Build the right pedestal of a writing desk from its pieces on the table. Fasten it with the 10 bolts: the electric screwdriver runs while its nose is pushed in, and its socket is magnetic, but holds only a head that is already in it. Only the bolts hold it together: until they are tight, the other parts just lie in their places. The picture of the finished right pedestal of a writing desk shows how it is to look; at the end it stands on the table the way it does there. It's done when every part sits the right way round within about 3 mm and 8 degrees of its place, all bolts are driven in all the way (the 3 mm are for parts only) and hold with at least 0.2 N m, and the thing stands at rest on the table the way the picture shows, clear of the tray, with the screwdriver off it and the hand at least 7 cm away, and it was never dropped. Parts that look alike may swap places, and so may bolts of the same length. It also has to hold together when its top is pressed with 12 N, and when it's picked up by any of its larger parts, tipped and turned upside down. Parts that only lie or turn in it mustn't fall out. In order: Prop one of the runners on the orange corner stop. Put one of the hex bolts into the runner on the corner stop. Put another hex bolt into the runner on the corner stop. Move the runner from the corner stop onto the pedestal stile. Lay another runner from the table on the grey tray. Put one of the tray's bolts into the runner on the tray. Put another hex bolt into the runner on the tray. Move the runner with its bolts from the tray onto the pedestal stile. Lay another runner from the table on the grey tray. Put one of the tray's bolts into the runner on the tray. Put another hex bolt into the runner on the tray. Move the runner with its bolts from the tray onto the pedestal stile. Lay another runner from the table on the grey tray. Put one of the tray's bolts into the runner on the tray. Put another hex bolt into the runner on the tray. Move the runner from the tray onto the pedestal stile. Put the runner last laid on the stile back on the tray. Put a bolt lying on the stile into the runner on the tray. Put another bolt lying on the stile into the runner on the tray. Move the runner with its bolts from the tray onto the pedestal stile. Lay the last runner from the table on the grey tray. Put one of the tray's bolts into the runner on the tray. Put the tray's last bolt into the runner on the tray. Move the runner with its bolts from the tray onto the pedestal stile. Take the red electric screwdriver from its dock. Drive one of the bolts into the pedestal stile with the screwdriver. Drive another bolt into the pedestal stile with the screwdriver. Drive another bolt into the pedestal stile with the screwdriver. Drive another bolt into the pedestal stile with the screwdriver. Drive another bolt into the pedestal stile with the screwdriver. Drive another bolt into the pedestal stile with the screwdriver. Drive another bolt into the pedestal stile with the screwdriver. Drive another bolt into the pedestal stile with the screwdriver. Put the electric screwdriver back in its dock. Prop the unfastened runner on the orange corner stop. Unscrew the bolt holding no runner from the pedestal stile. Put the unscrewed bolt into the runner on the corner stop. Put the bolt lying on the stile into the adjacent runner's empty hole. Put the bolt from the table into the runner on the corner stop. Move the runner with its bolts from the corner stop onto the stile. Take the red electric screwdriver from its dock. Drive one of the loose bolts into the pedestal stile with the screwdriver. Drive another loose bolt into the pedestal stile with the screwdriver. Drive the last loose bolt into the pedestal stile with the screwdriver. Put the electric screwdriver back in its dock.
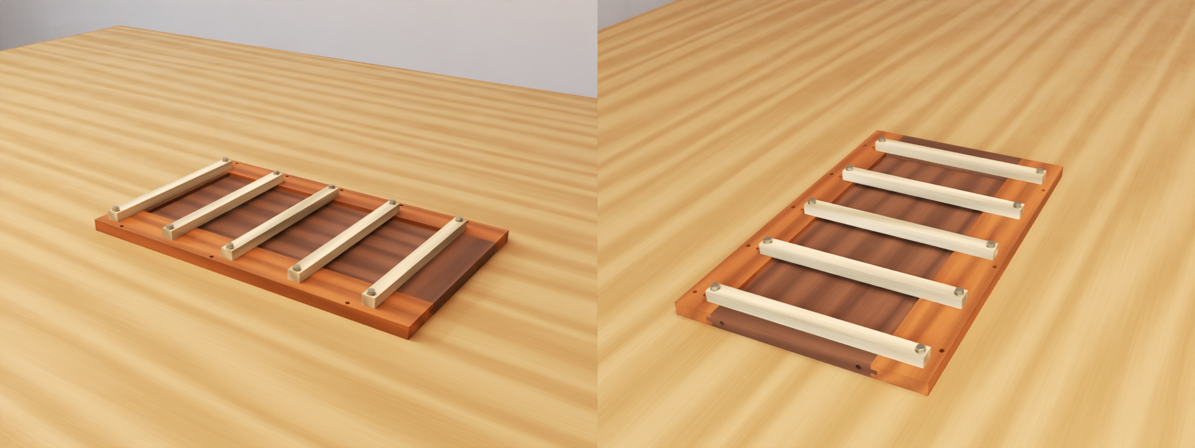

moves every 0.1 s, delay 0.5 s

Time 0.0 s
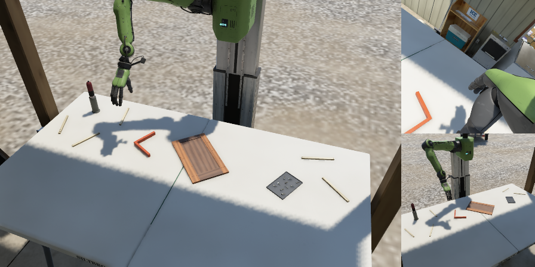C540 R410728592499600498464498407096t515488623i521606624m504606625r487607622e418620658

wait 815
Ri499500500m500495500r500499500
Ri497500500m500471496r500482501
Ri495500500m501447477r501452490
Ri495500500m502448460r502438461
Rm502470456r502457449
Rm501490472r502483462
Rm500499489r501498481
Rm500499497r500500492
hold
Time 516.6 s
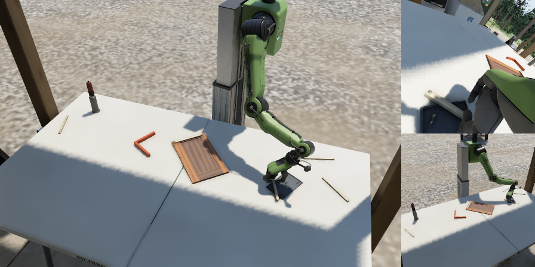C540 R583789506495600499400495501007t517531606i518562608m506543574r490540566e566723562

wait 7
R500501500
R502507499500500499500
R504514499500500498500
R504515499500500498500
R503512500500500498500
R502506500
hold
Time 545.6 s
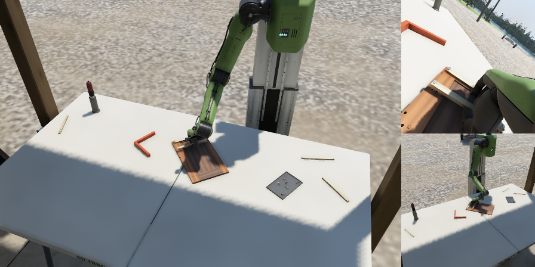C540 R491791574497600506465493593001t518535606i519557608m506545564r490542557e525709607

Rt500503499
hold
hold
hold
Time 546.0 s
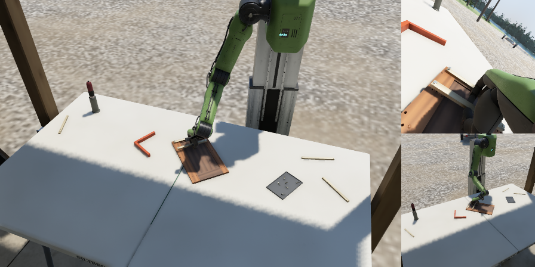C540 R491791574497600506465493593001t518535606i519557608m506545564r490542557e525709607

hold
hold
hold
hold
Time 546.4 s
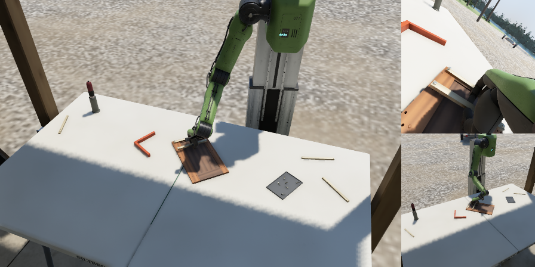C540 R491791574497600506465493593001t518535606i519557608m506545564r490542557e525709607

hold
hold
Rt500504498
hold
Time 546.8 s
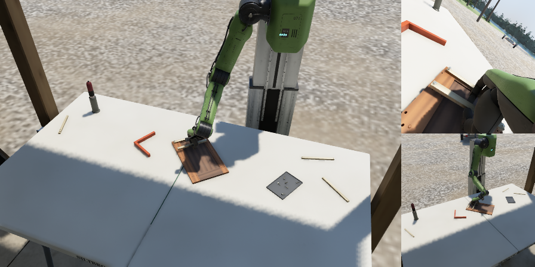C540 R491791574497600506465493593001t518535606i519557608m506545564r490542557e525709607

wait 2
R500502501499500500500
R501505502499500501500
R501506502499501500500
R501505501499500500500
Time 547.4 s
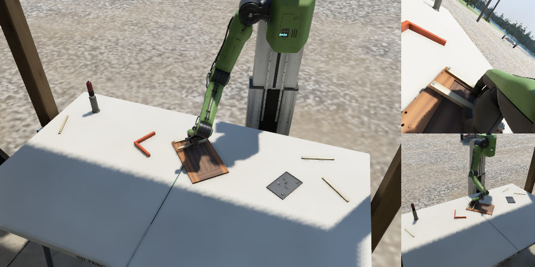C540 R491791574497600506465493593001t517535606i519557608m506545564r490542557e525709607

R501504500499500500500
R501503500
R500502500
R500501500
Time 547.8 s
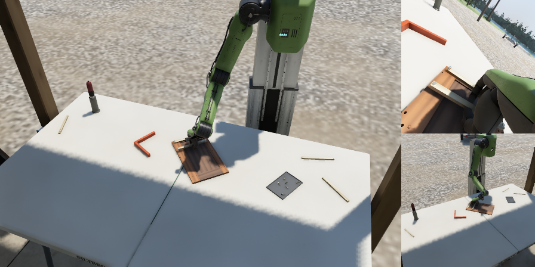C540 R491793575497600505465494594001t517535606i519557608m506545564r490542557e526709607

hold
hold
Rt501503499
hold
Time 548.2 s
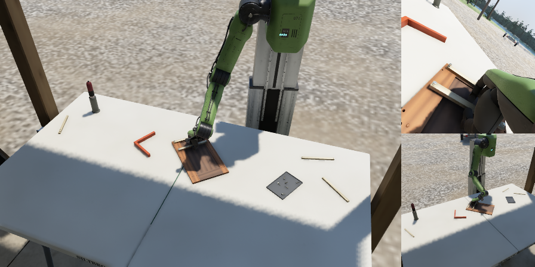C540 R492794575497600504466495594001t517535606i519557608m506545564r490542557e526709607

hold
hold
hold
hold
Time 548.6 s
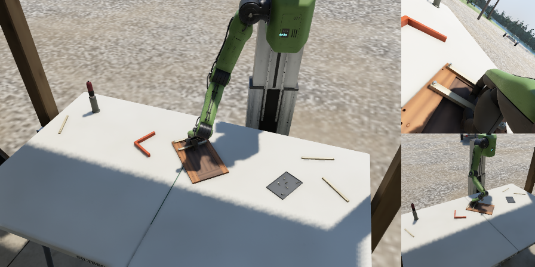C540 R492794575497600504466495594001t517535606i519557608m506545564r490542557e526709607

hold
Rt500503499i500497499
hold
hold
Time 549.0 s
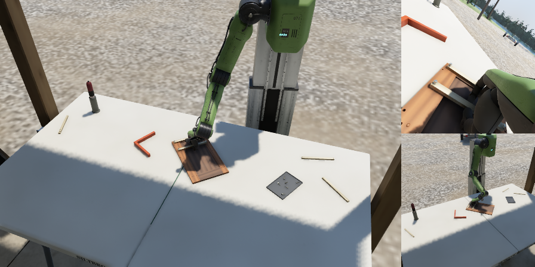C540 R492794575497600504466495594001t518535606i519557608m506545564r490542557e526709607

Rt500503499i501497499
hold
hold
Rt500503499i500497499
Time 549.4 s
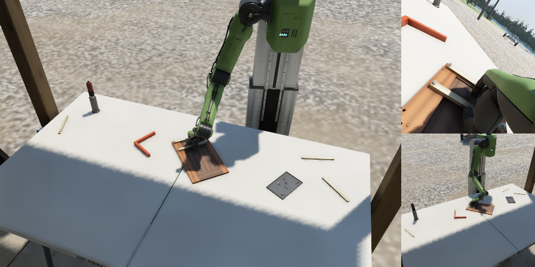C540 R492794575497600504466495594000t518537606i519554607m506545564r490542557e526709607

hold
hold
Rt501504498
Ri501496498
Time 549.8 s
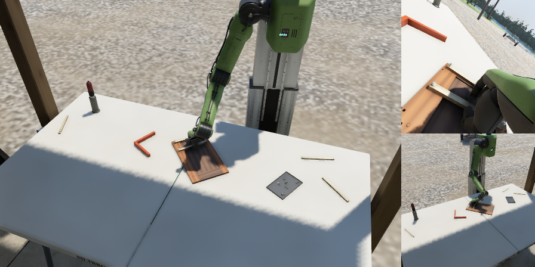C540 R492794575497600504466495594000t518537606i520553607m506545564r490542557e526709607

hold
hold
R500500500499500501500t500503499
R500500500498500501500
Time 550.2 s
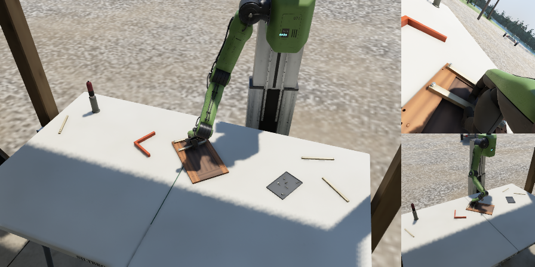C540 R492794575497600504466495594000t517538606i519553608m506545564r490542557e526709607

hold
hold
hold
hold
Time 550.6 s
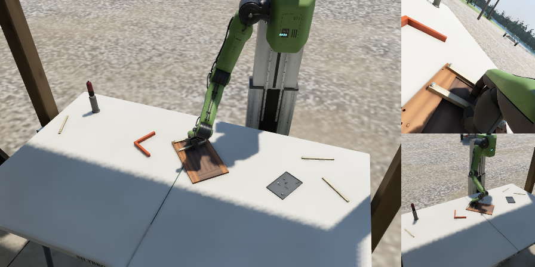C540 R492794575497600504466495594000t518538606i519553608m506545564r490542557e526709607

hold
hold
Rt501504498
hold
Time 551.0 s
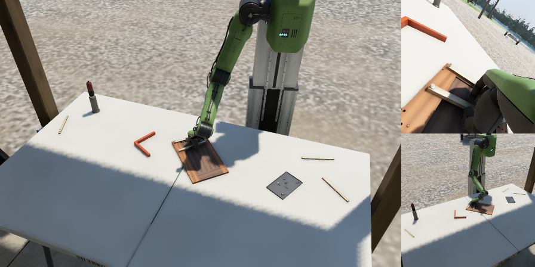C540 R492795575496600503466496594000t517538606i519553608m506545564r490542557e526709608

hold
hold
Rt501503499
hold
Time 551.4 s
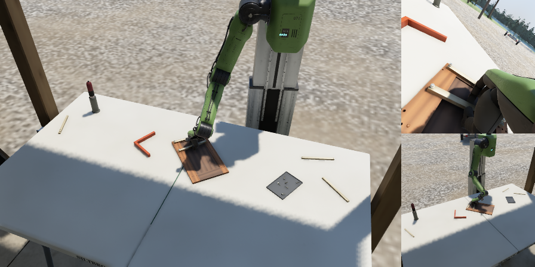C540 R492795575496600503466496594000t517538606i519553608m506545564r490542557e526709608

hold
hold
hold
hold
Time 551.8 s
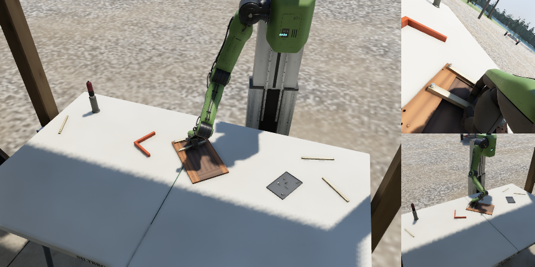C540 R492795575496600503466496594000t518538606i519553608m506545564r490542557e526709608

hold
hold
hold
hold
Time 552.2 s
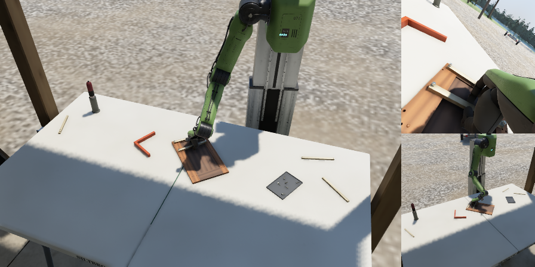C540 R492795575496600503466496594000t518537606i519553608m506545564r490542557e526709608

hold
R500500500501502500500
R500500500502503501500
R500499499502504501500
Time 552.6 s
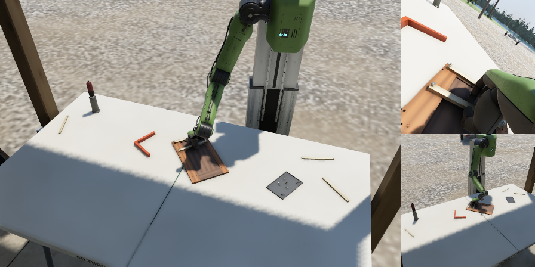C540 R492795575496600503466496594000t518537606i519553608m506545564r490542557e526709608

R500500499503504501500
R500500500503504500500
R500499500503504500500
hold
